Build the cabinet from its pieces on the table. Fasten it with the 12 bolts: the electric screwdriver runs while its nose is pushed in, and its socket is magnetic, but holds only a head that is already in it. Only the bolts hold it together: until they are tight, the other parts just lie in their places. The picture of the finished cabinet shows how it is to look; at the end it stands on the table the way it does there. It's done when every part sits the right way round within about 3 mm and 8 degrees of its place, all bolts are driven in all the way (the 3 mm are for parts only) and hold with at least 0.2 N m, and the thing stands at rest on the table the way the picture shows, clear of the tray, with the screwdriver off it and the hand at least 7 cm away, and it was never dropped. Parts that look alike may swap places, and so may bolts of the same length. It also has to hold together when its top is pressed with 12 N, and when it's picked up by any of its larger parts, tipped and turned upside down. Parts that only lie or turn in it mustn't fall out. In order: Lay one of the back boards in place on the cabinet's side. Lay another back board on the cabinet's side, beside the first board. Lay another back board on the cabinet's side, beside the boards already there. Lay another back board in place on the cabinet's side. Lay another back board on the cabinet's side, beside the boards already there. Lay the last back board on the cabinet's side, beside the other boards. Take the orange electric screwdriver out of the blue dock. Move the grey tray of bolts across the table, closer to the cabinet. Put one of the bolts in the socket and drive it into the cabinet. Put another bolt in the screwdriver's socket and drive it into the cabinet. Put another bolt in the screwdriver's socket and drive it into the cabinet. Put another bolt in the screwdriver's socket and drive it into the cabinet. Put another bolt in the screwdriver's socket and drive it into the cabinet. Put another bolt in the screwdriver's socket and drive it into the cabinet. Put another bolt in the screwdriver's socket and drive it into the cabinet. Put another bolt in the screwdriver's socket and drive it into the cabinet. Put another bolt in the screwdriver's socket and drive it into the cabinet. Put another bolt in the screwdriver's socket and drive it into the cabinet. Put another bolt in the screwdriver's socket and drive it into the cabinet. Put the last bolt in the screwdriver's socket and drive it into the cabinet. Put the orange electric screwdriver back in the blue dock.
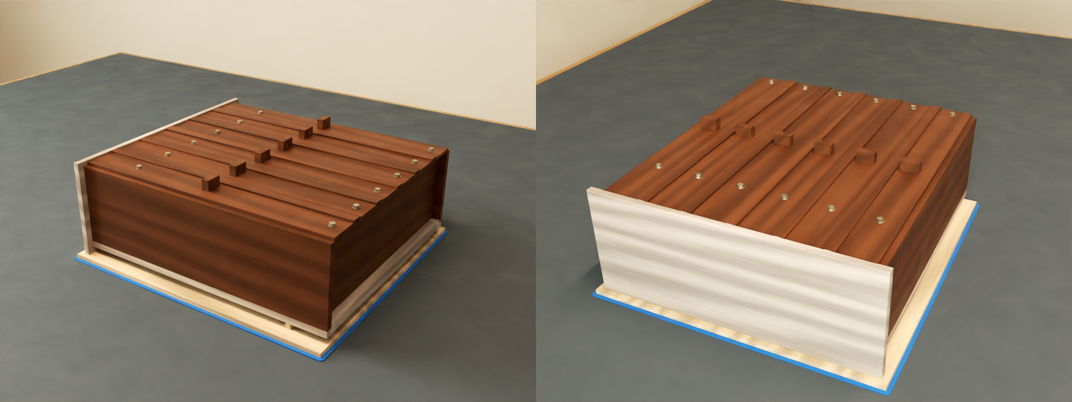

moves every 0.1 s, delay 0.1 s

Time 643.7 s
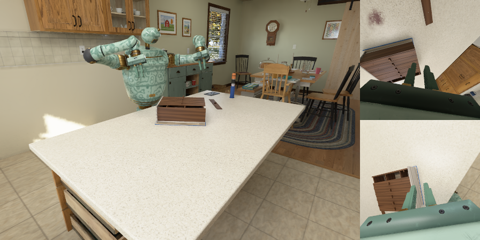C521 R437550576521593470403524504020e355519592 L544546638517591463584467456021e556528722

L501510537506504495500
L500507528505503497500
L500505518504502498500
L500502509
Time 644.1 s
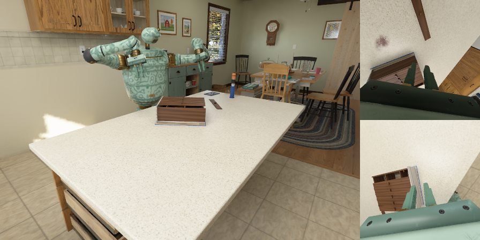C521 R437550576521593470403524504020e355519592 L544550653521593469579465450021e557528732

hold
hold
L499500500
hold
hold
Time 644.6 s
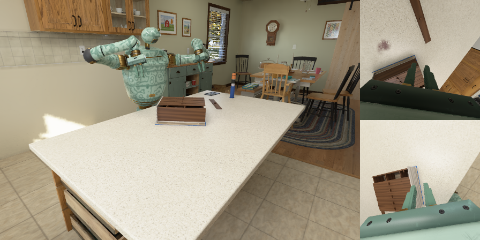C521 R437550576521593470403524504020e355519592 L544551654521593470579465449021e557528732

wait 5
L500500501500499500500
L502502502499495500500
L505506503499489500504
L510512505498480500500
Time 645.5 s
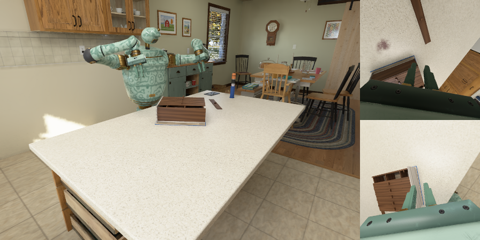C521 R437550576521593470403524504020e355519592 L546552654524593471583465456024e557528733

L514518507496472500500
L517522510494465500500
L519525512492461499500
L521526512491460498500
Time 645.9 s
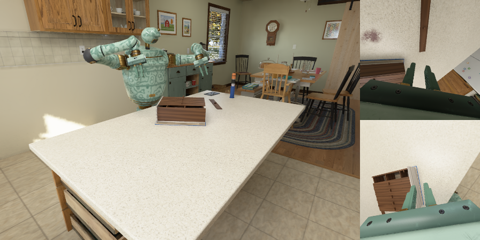C521 R437550576521593470403524504020e355519592 L553561658537590478593463504025e557530736

L521526512490461497500
L521525513488461496500
L520524513486462495500
L520525511485462494500
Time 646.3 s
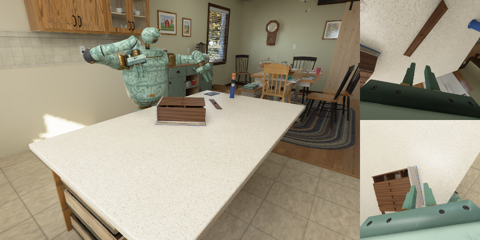C521 R437550576521593470403524504020e355519592 L562573663551585488572465560025e557533738

L520526510484463493500
L520525510482464492500
L519523511481465491500
L517521511482468491500
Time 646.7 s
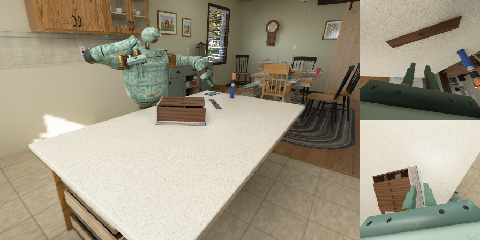C521 R437550576521593470403524504020e355519592 L571584667564577499525481595025e557537737

L514518509484473491500
L510514507488481493500
L507509504492488496500
L503503502496494498500
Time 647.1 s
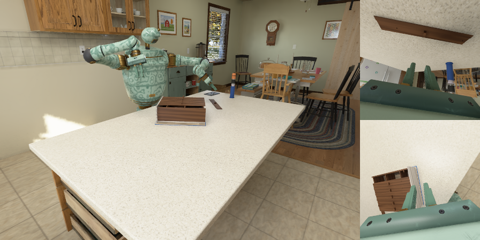C521 R437550576521593470403524504020e355519592 L576590670570571505494499600025e557540736

hold
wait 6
L500500501
hold
hold
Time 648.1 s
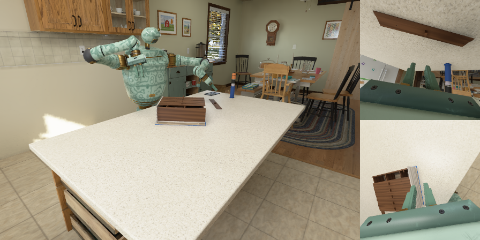C521 R437550576521593470403524504020e355519592 L576591670571571506492500600025e557540736

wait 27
L500501500
L500507500
L500516500
L500529501500501500500
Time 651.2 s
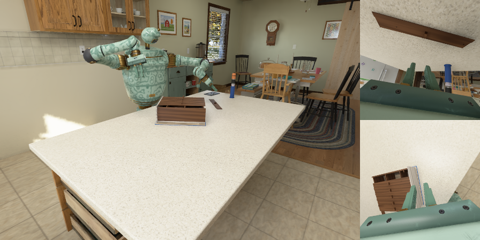C521 R437550576521593470403524504020e355519592 L576594670571571506492500600025e557542736

L500540502
L500542502
L500538501499501500500
L500529500
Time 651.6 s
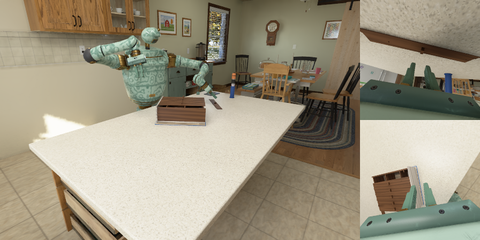C521 R437550576521593470403524504020e355519592 L577611671571571505493500600025e556549734

L499521500
L499513501
L500507501
hold
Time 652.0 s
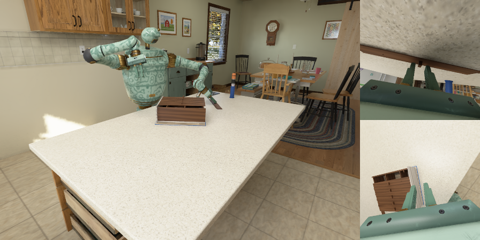C521 R437550576521593470403524504020e355519592 L577618671571571504494500600025e555552733

L500501500
hold
L500499500500500500475
hold
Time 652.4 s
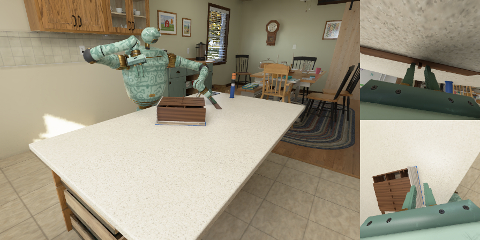C521 R437550576521593470403524504020e355519592 L577618671571571504494500600020e555552733

hold
L499500501
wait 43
L500499500
L500497500
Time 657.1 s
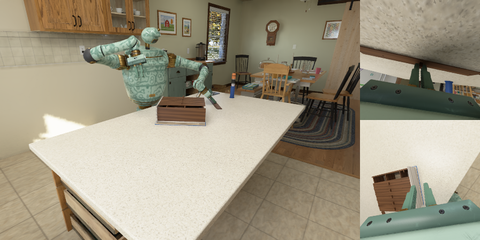C521 R437550576521593470403524504020e355519592 L577618671571571504494500600007e555552733

L500494500
L500485499
L499476497500501500500
L495467492500505500500e503484502
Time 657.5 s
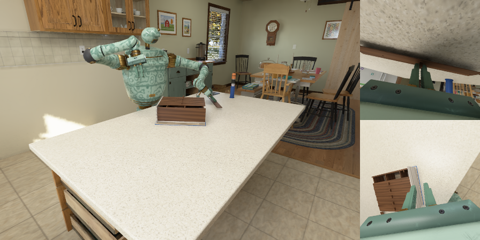C521 R437550576521593470403524504020e355519592 L577612670571571504494501600007e556550734

L491461486500509500500
L486459479500513500500
L482460473500517500500
L480461469500519500500
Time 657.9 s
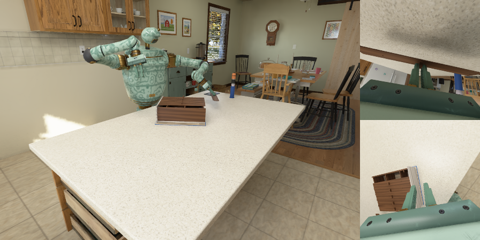C521 R437550576521593470403524504020e355519592 L571595661570571490513501599007e557543734

L479462468500519500500
L478469466500519500500
L476477463500520500500
L474486459499520499500
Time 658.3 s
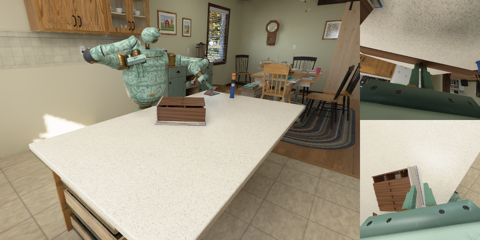C521 R437550576521593470403524504020e355519592 L561582647564571471541500591007e557539728

L473493457499520500500
L471497455499519500500e496500472
L468498452499520500500
L467498451500520500500
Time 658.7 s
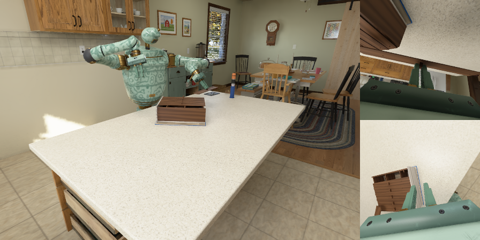C521 R437550576521593470403524504020e355519592 L548580627553571453566500575007e555540715

L468497452500520500500
L468497454499520501500
L468497455499520501500
L468498455499520500500
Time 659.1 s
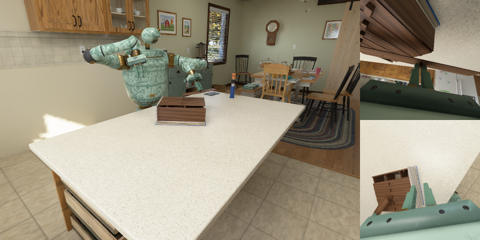C521 R437550576521593470403524504020e355519592 L534579607537571440585500553007e550541702

L467499455499520500500
L466500455499520500500
L466499455499520500500
L466500456499520501500
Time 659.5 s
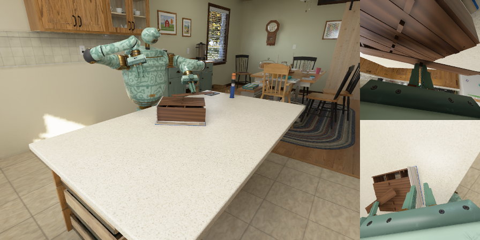C521 R437550576521593470403524504020e355519592 L519579587518571432597500525007e542542689

L468501459499519501500
L470502462499518500500
L473504466499516500500
L481509475499511500500
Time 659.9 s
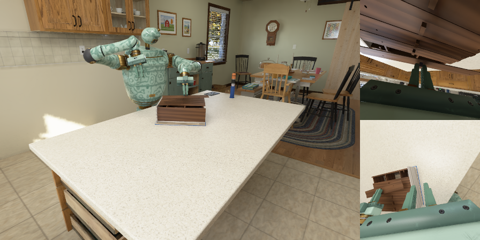C521 R437550576521593470403524504020e355519592 L506580570499571430600500498007e531544677

L489512486499507500500
L496511494
L499508499
hold
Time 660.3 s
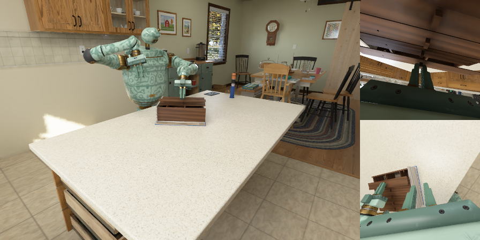C521 R437550576521593470403524504020e355519592 L503584566494570429600500492007e527547674

hold
hold
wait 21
L500500499
L500501495
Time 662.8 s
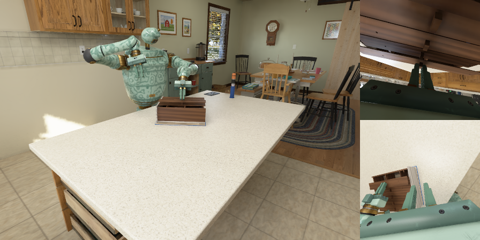C521 R437550576521593470403524504020e355519592 L503584566494570429600500492007e527547674

L499502491
L499503486
L499504484
L499504484
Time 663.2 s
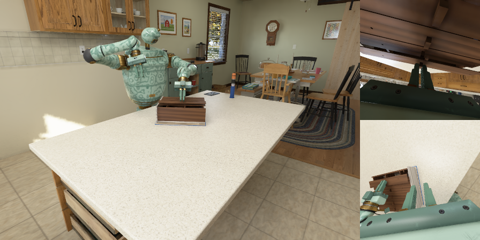C521 R437550576521593470403524504020e355519592 L503586561494571430600500492007e521547670

L499505487
L499506493
L500506497
L500506499500500500500
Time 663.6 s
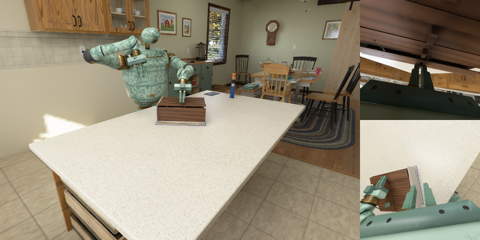C521 R437550576521593470403524504020e355519592 L503589557494571429600500492007e516548667

L499504500
L499502501
hold
L499499501
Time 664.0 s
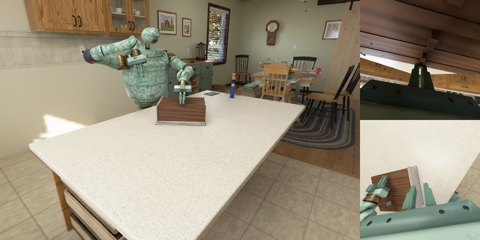C521 R437550576521593470403524504020e355519592 L502590556494571429600500492007e515549667

hold
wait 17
L499500501
hold
hold
